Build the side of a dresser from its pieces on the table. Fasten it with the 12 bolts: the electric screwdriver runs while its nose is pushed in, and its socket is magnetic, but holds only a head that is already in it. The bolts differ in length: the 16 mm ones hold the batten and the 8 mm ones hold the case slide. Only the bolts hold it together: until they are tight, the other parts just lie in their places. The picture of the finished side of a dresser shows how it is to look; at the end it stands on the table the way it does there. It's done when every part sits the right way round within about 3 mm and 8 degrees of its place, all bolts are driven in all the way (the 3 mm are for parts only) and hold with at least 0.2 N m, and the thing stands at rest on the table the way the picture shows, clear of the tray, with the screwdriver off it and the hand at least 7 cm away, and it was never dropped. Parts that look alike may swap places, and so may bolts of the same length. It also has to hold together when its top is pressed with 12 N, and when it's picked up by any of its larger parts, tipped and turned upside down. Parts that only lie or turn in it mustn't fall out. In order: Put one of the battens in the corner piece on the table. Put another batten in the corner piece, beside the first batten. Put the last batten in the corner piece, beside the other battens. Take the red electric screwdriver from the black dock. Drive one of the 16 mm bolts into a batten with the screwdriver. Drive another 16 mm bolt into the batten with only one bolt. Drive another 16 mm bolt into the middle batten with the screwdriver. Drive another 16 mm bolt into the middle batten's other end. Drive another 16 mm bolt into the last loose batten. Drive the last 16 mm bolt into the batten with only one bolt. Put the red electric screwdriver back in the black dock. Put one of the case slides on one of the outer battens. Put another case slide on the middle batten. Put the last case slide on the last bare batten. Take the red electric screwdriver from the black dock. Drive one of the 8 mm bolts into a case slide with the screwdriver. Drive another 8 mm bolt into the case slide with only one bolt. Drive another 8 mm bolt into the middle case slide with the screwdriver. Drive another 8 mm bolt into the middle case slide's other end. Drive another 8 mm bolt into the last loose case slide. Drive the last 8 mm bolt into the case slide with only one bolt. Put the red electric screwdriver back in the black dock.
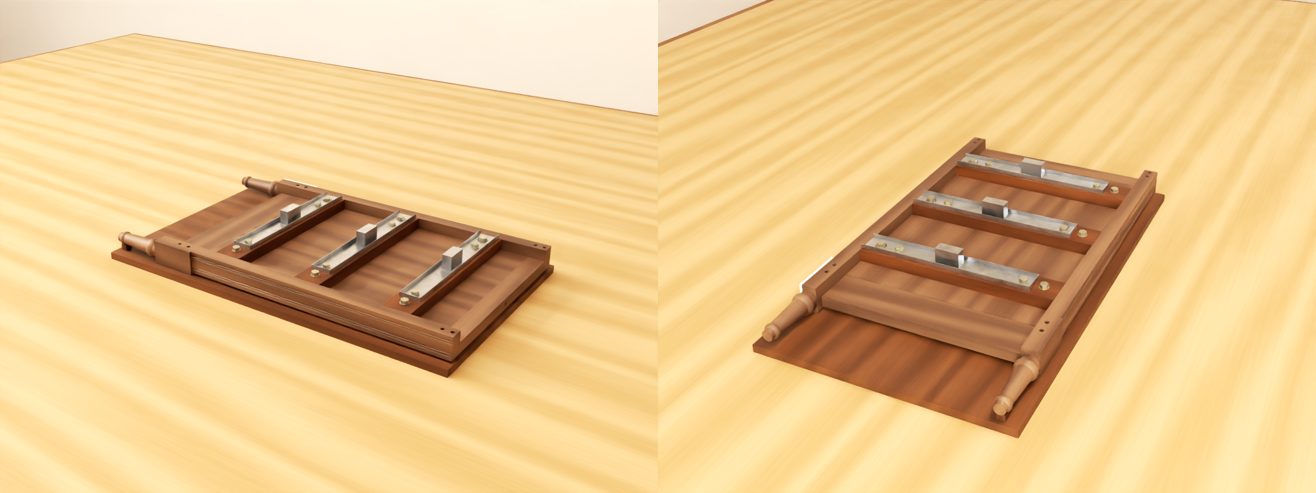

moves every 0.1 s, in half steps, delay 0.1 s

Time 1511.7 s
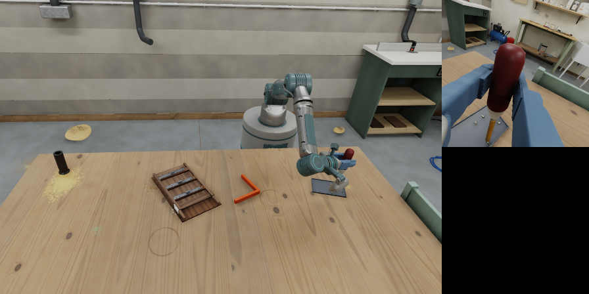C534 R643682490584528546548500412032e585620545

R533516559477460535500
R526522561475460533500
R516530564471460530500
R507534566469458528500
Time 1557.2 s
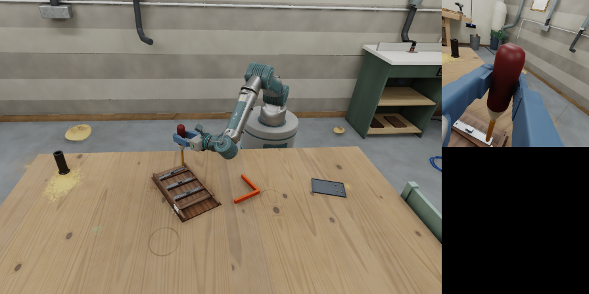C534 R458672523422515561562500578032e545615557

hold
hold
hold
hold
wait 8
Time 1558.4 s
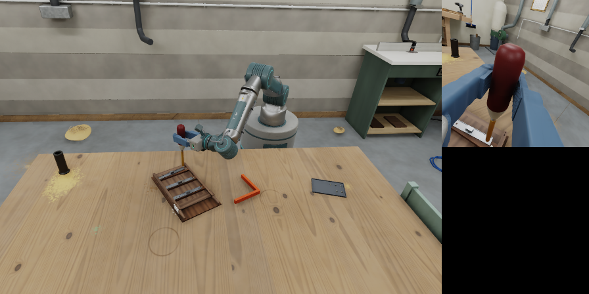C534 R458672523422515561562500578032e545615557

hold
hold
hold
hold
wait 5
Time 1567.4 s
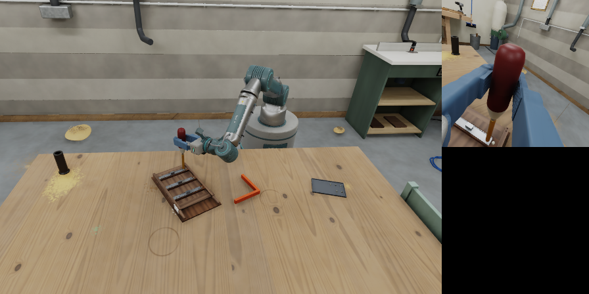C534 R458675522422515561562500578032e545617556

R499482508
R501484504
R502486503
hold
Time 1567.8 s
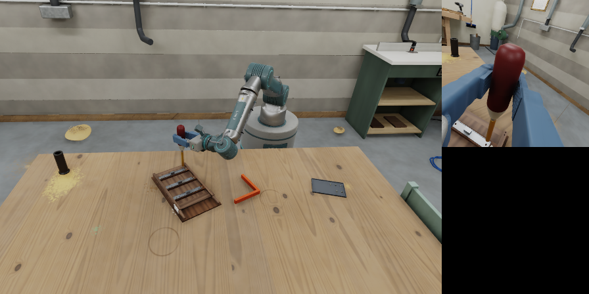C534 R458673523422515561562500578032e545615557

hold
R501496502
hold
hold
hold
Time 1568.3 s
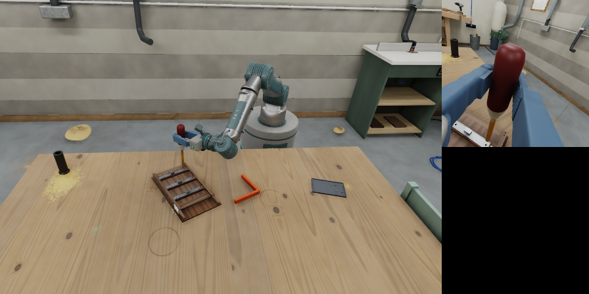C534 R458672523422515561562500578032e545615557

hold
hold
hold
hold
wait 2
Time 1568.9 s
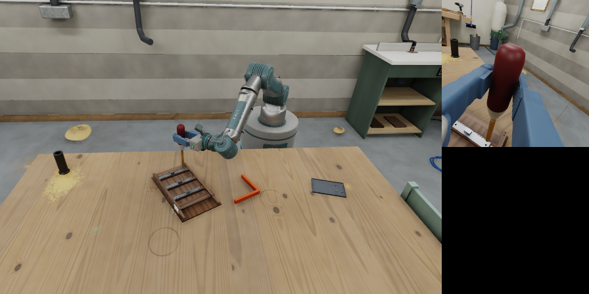C534 R458672523422515561562500578032e545615557

hold
hold
hold
hold
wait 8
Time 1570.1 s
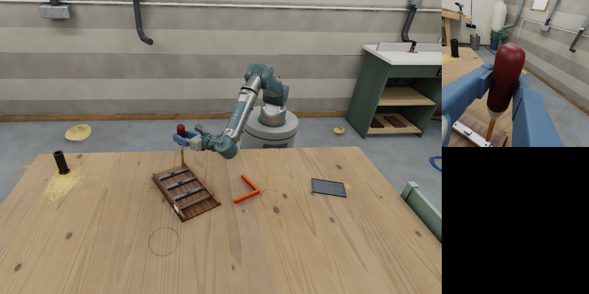C534 R458672523422515561562500578032e545615557

hold
hold
hold
hold
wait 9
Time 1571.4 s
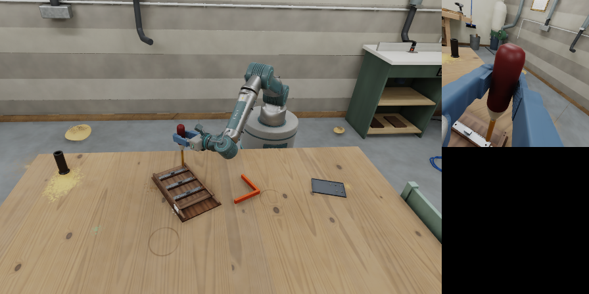C534 R458672523422515561562500578032e545615557

hold
hold
hold
hold
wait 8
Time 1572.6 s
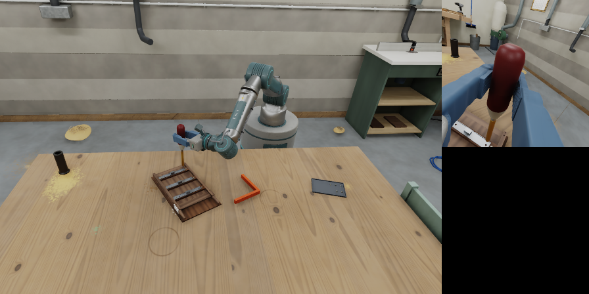C534 R458672523422515561562500578032e545615557

hold
hold
hold
hold
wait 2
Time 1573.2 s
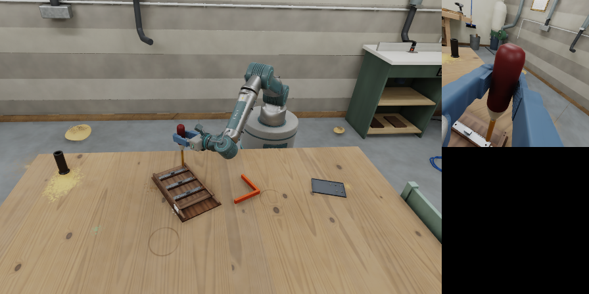C534 R458672523422515561562500578032e545615557

hold
hold
hold
hold
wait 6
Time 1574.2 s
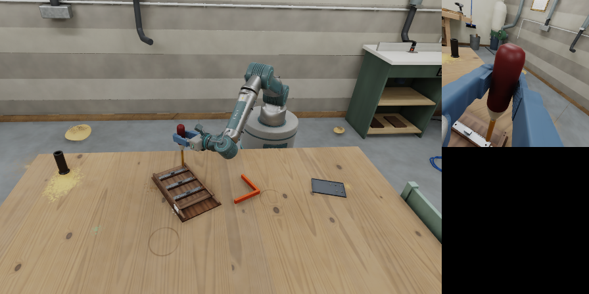C534 R458672523422515561562500578032e545615557

hold
hold
hold
hold
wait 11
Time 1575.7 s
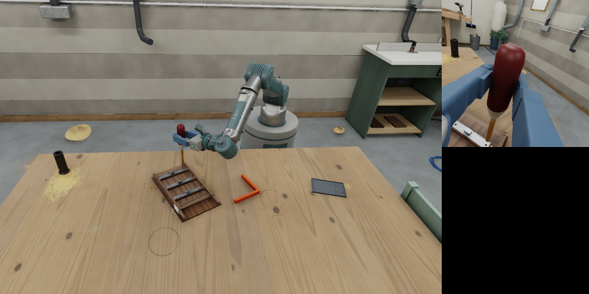C534 R458672523422515561562500578032e545615557

hold
hold
hold
hold
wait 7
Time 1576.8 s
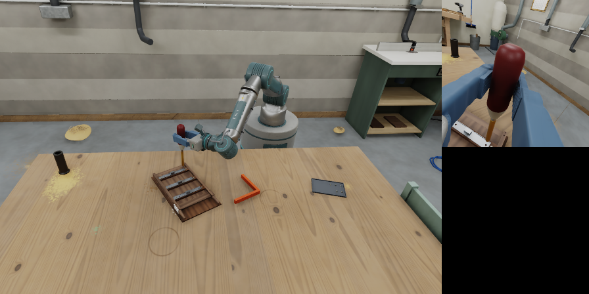C534 R458672523422515561562500578032e545615557

hold
hold
hold
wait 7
R502502503
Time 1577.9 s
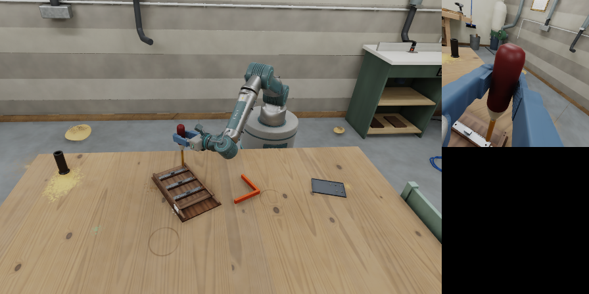C534 R458672523422515561562500578032e545615557

R504512502
R503516500
R503512500
R502504503
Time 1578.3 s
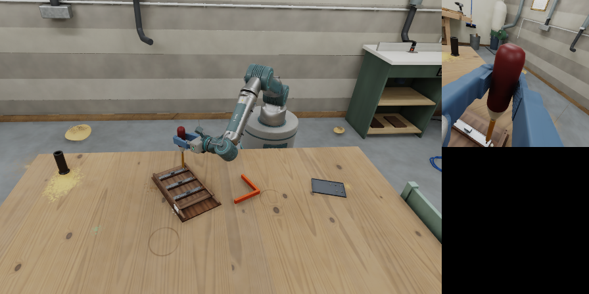C534 R458676523422514562562500578032e544617556

R502500503
R502498503
hold
hold
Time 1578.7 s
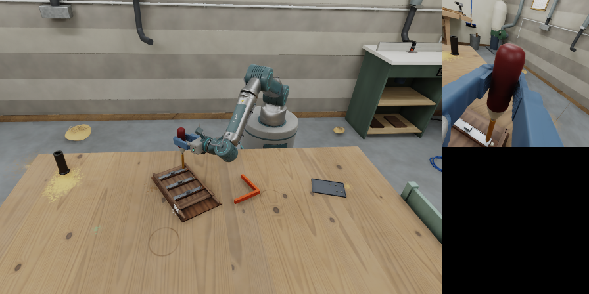C534 R458676523422515561562500578032e544617556

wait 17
R501498502
hold
R501500502
hold
R503500500
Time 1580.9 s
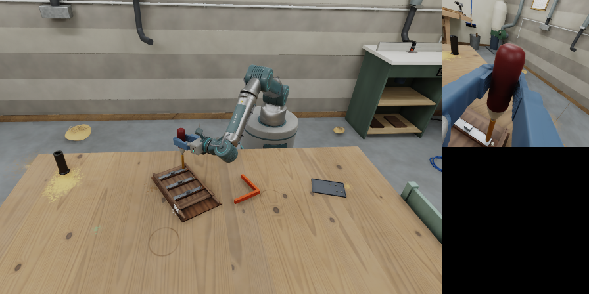C534 R458677523422515561562500578032e544618556

hold
R502498503
R501498504
R499498506
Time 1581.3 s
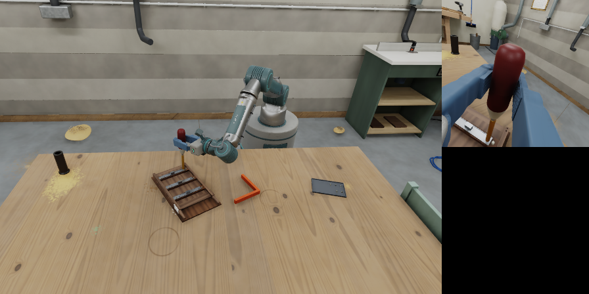C534 R458677523422514561562500578032e544618556

R500500503
hold
R501498502
hold
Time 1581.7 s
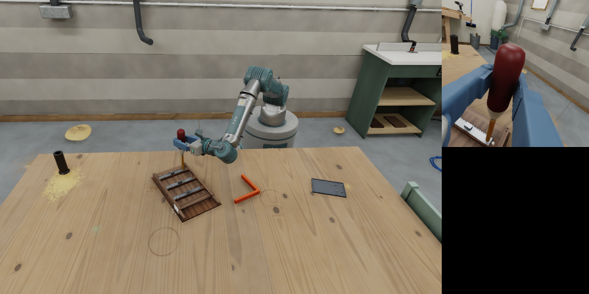C534 R458678523422514561562500578032e544618556

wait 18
R502500503
hold
R501502502
R501504502
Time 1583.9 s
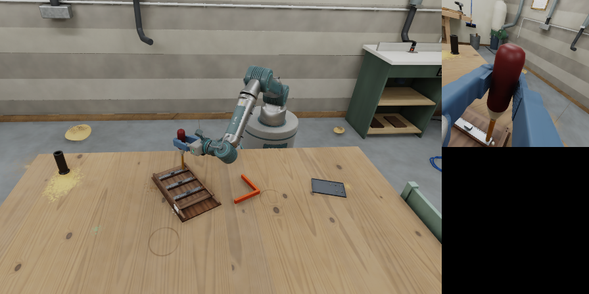C534 R458678523422514561562501578032e544619556

hold
hold
R501502502
hold
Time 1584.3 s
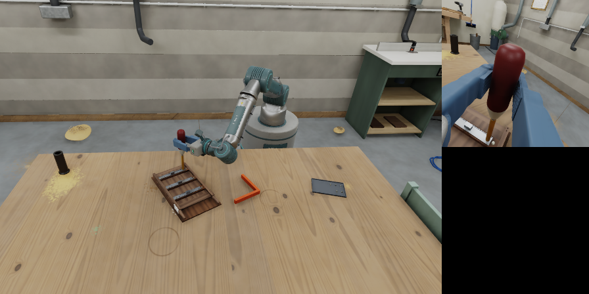C534 R458679523422514561562501578032e544619555

R501504502
hold
hold
hold
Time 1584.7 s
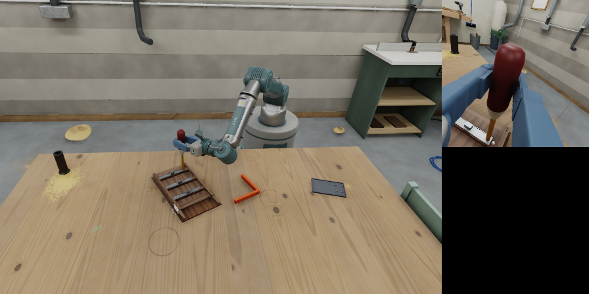C534 R458679523422514561562500578032e544619555

hold
R502504503
hold
hold
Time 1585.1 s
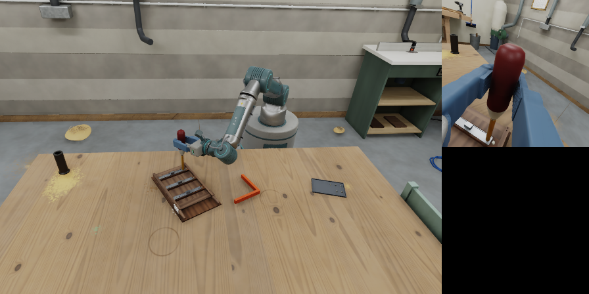C534 R458679523422514561562500578032e544619555

R501502502
hold
R501504502
hold
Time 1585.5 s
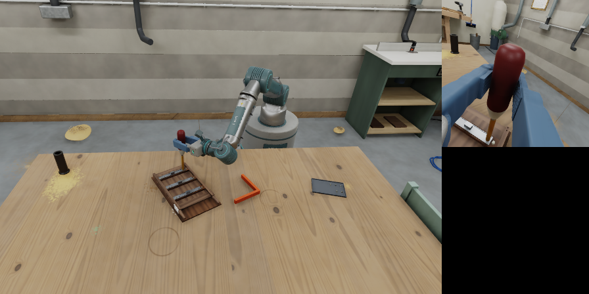C534 R458679523422514561562500578032e544619555

hold
hold
R501504502
hold
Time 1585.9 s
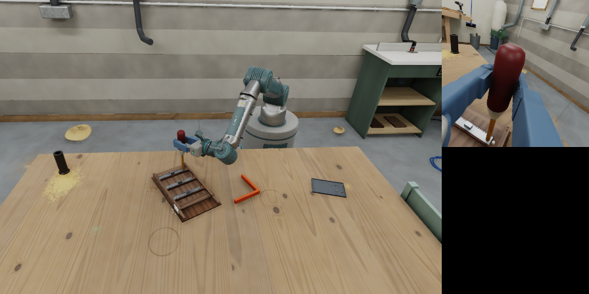C534 R458679523422514561562500578032e544619555

hold
hold
R502504503
hold
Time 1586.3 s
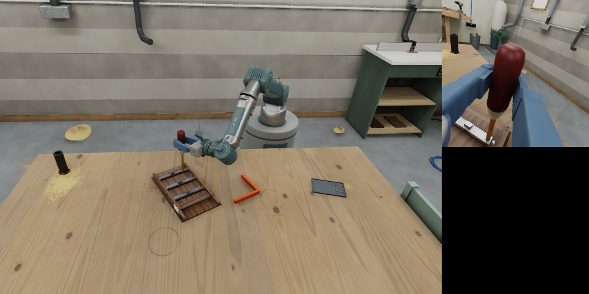C534 R458680523422514561562500578032e544619555

hold
hold
R501504502
R501506502
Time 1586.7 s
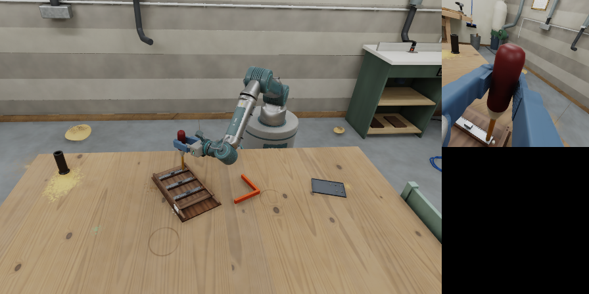C534 R458680523422514561562501578032e544619555

hold
hold
hold
hold
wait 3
